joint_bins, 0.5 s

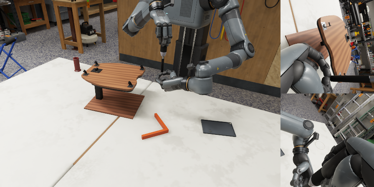R joints 47 8 -42 112 35 -88 21, 483 157 1133, 4 10 -99, 57 82 10, 19, tips 10 28 123, 25 65 123, 6 63 124, -14 43 57. L joints 9 40 -9 91 114 -79 37, 479 158 978, -50 -86 7, -71 46 54, 0, tips 17 -40 107, 24 -51 109, 6 -44 66, -13 -42 59. Torso joints 739. Base. Camera 1197 638 1406, -64 -55 -54, -66 75 2

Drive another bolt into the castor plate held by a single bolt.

137 133 145 110 191 136 55 12 128 128 128 128 128 128 128 128 128 128 128 128 128 128 128 128 128 128 128 0 128 128 128 128 128 128 128 128 128 128 128 128 128 128 128 128
